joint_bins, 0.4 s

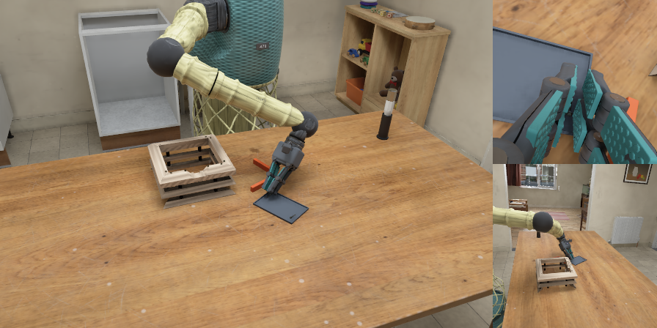R joints 92 37 63 101 -125 -97 138, 787 -286 37, 25 -66 -71, -93 -36 0, 10. Torso joints 623. Base. Camera 1705 -862 816, -74 39 -54, 46 89 1

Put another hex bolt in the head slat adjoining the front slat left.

127 126 129 123 133 124 133 22 128 128 128 128
